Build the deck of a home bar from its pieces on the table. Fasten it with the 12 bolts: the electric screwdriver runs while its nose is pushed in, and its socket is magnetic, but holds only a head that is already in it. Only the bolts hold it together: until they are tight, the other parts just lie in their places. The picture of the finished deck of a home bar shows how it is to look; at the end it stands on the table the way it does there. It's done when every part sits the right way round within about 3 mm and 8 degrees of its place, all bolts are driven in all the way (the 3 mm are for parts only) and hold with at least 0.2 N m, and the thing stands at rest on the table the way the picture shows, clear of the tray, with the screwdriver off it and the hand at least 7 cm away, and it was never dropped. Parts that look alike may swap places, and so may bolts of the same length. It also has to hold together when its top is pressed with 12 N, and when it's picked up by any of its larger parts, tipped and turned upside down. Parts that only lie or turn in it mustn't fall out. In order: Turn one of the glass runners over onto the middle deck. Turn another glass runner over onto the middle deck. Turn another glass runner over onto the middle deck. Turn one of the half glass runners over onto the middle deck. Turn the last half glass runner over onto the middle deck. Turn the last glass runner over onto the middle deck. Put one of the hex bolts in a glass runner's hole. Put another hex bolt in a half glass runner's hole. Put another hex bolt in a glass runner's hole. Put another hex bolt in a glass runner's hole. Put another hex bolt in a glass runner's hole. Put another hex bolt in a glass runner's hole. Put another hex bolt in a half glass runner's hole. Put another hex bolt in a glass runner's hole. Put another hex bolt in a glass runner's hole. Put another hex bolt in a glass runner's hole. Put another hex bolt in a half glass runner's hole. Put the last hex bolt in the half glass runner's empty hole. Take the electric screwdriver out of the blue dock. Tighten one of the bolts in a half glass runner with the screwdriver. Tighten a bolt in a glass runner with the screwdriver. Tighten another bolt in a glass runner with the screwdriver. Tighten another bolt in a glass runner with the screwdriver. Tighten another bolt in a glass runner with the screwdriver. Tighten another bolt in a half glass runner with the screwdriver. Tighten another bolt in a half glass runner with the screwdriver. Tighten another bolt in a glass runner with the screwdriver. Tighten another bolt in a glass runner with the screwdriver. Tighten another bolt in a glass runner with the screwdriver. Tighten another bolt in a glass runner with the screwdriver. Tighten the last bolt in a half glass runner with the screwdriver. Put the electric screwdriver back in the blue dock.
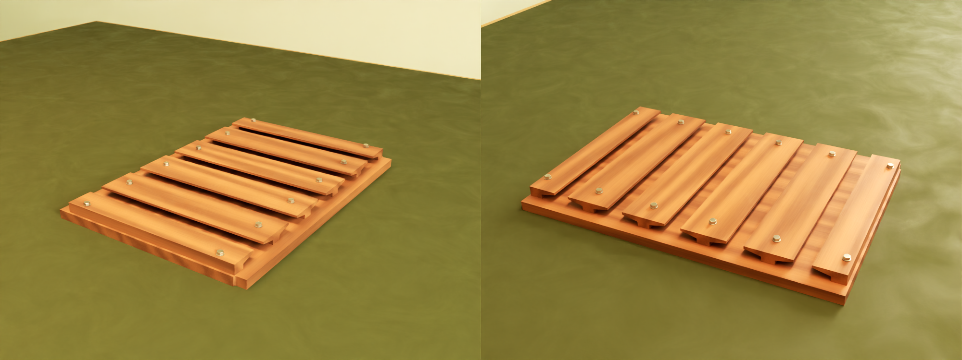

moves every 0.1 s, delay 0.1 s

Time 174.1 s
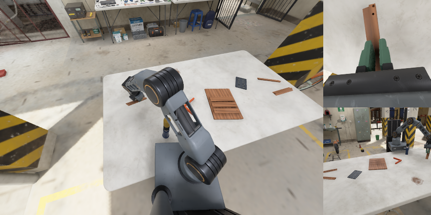C557 R460660367505598521578509439012e501564303

R535491496485504512500
R535491496485504512500
R535493496485504513500
R535495496486504513500
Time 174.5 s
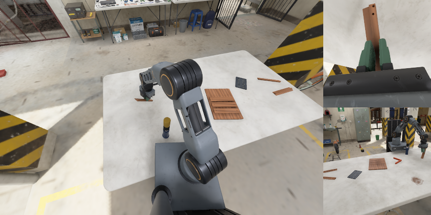C557 R475657365488599500573509432012e513558305

R534496496486504513500
R534497495486504512500
R535498494486504512500
R536499493485504513500
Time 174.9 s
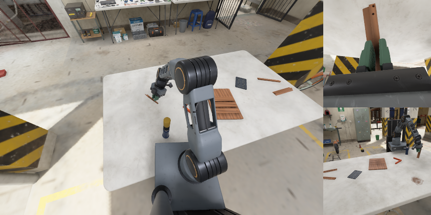C557 R487655363471594484568508427012e523556308

R535501493486504513500
R534504494486504512500
R532509495486503512500
R528513496487503511500
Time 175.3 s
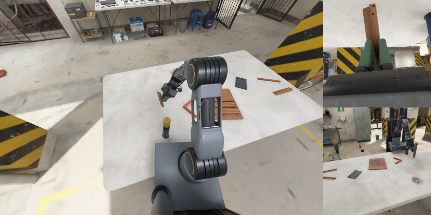C557 R504656360452581466561503421012e533559313

R520514497491502508500
R512514497495502504500
R505513498
R502510500
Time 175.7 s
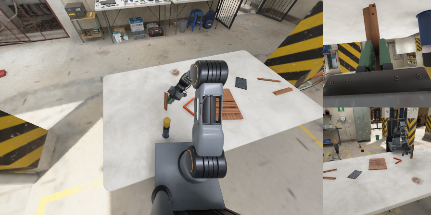C557 R511662359443571459558500419012e540566319

R500505501500500500500
hold
hold
hold
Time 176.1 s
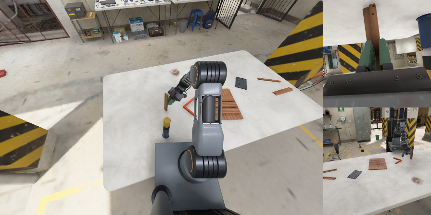C557 R511664359443571459558500419012e540567321

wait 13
R500501500
R500502499
R500503500
R500502500
R500502500
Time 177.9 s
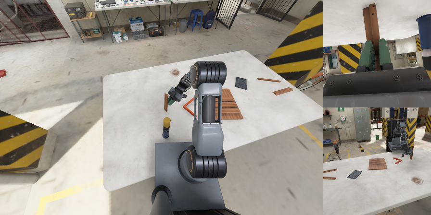C557 R511664359443571459558500419012e540568321

R500500500
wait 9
R500500500500500500540
R500500500500500500540
R500500500500500500540
R500500500500500500540
R500500500500500500540
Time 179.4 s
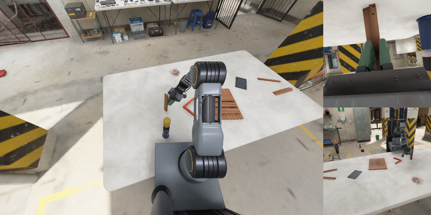C557 R511665359443571459558500419015e540568321

R500500500500500500540
R500500500500500500535
hold
hold
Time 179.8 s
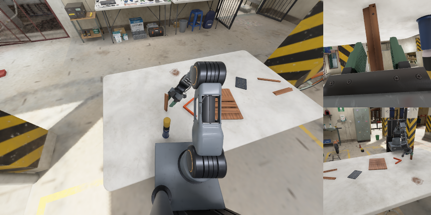C557 R511665359443571459558500419051e540568321

hold
hold
R501492500501500499500
R502479501502500498500
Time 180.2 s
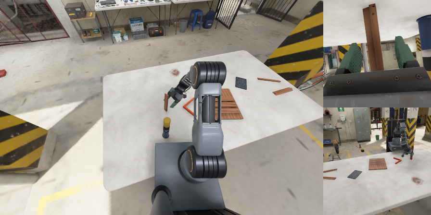C557 R511665359443571459558500419064e540568321

R503471502505500494500
R503471503508500488500
R502475502510500485500
R502479502511500484500
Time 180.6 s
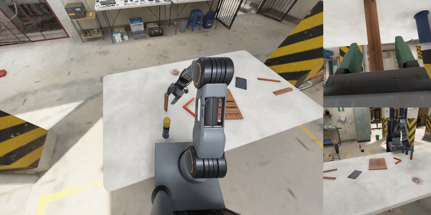C557 R512654360452580466558500419064e539560314

R501483501511500484500
R500485501511500484500
R499488500511500484500
R499490499511500484500
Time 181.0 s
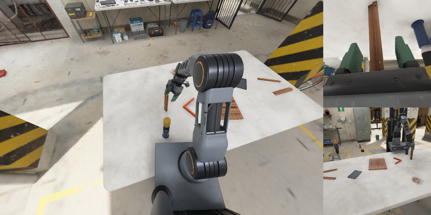C557 R513647361469592478558500419064e536551303

R498493498511500484500
R497496499511500484500
R497498498511500484500
R497500498511499484500
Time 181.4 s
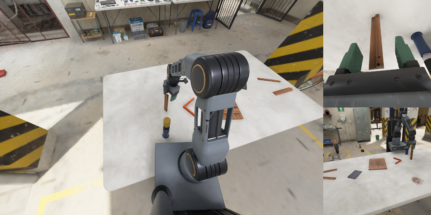C557 R512644360494600496558500419064e532546295

R497501498512499484500
R497502498512500484500
R498503499511500485500
R499504499511500485500
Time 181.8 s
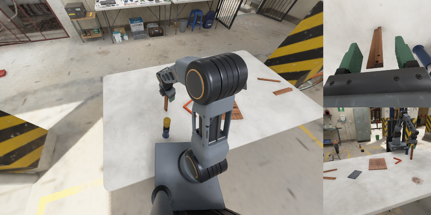C557 R511645359517598513559500419064e528545290

R499505500511500484500
R499506500511500484500
R499507501511501484500
R500508500512501484500
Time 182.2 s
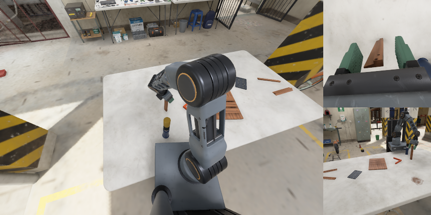C557 R510647360538588528559500420064e523545290

R499508500512500484500
R499509499511500484500
R499510499511500484500
R499510499511500484500
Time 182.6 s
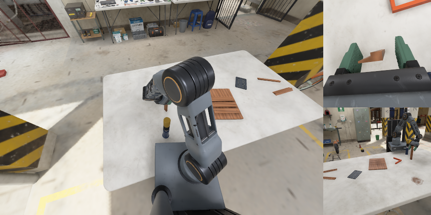C557 R510650360557571542559500419064e515550294

R498511499512500484500
R498510499511500484500
R498511499511500484500
R497511499511500484481
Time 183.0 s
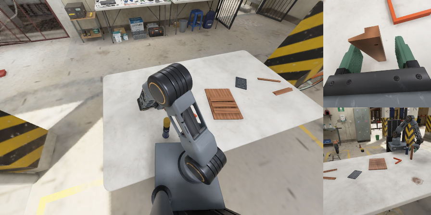C557 R509654359570548552560500420064e505557299

R496512498511500485500
R497512498511500485500
R498511498510500486500
R499509499508500489500
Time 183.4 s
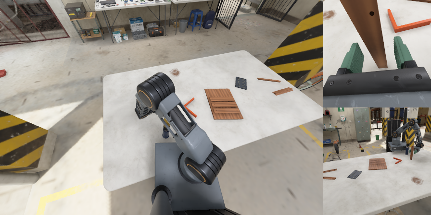C557 R507659359578523558560500420055e495569304

R499506499505500493500
hold
hold
R501499500500500500500
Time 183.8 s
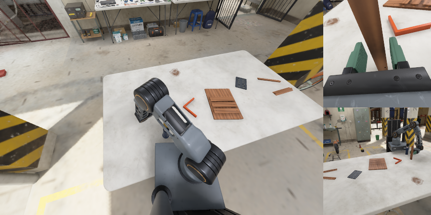C557 R507661358580513559560500420045e491577306

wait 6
R500500500500500500476
hold
hold
hold
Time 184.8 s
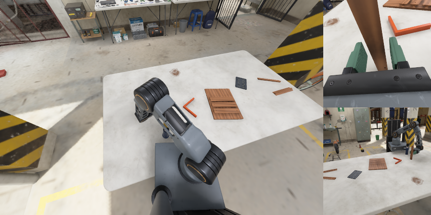C557 R507661358580513559560500420045e491577306

hold
hold
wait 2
R501498500500500500491
R506489501499500502500
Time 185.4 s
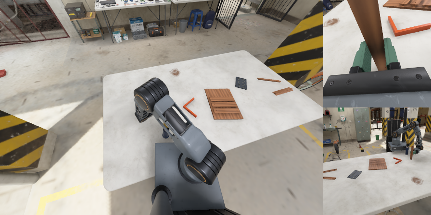C557 R507661358580513559560500420028e491577306

R514478502498501505500
R528477503497504510500
R540482504496505514500
R547489505495506517500
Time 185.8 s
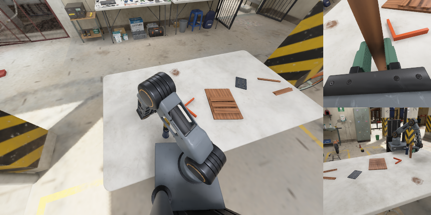C557 R513654359580520557558502419028e498568304

R548493504494506518500
R548497502494506518500
R548499501494505517500
R549501500495505517500
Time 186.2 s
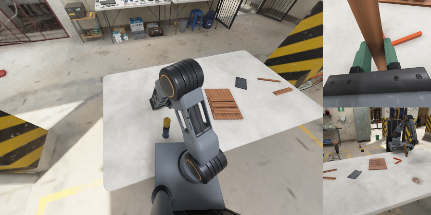C557 R533651361576544548549509414028e515555302

R548502499495506517500
R547503498494506517500
R548505497494506518500
R548507495495505518500
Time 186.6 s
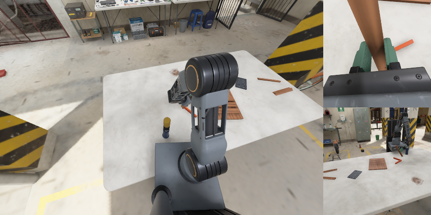C557 R553652361566565537539512409028e531548298

R549508493495505517500
R550507492494505517500
R549506493494506517500
R545505493495506516500
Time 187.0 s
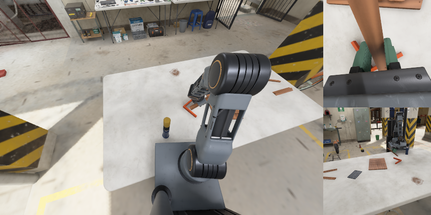C557 R574656358549583526529513405028e544546295

R542507493495505514500
R540508492495504514500
R540510490495504514500
R542511488495504515500
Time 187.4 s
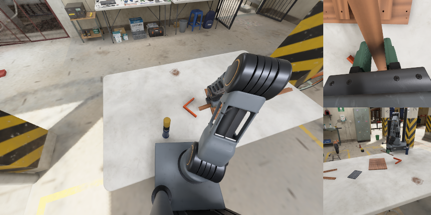C557 R592659355531594516518510402028e556548296

R545513485495505516500
R545515484495505517500
R543518483495505517500
R541521485495504516500
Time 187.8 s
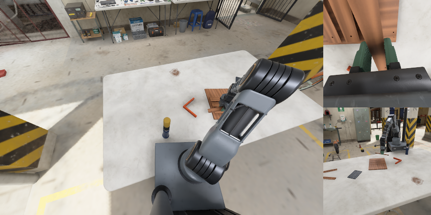C557 R610664349509599507509506401028e570554298

R536523487496504513500
R526523490497503509500
R515522493498502505500
R506517498
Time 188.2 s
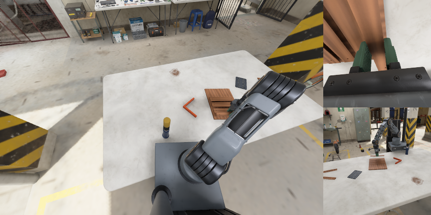C557 R625673343489599501502501400028e585566300

R502513500
R500507500500500500500
hold
hold
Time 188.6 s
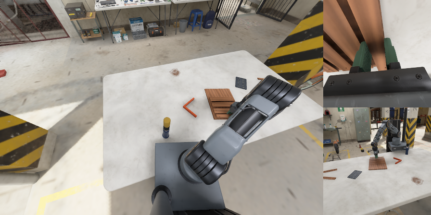C557 R626679343487599500502501400028e588570302

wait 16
R500501500
R499504501499500500500
R499505501
R500504501
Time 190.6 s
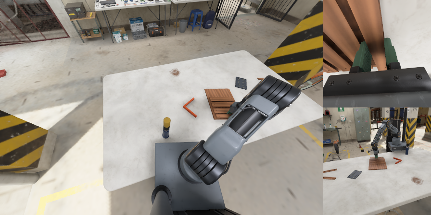C557 R626679343487599500502500400028e588571302

R501503500
R500502500
R500502500
hold
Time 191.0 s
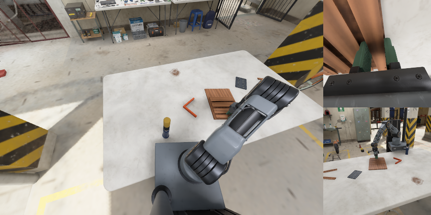C557 R626681343487599499502500400028e589572303

R500501500
R500501500
hold
R499502500
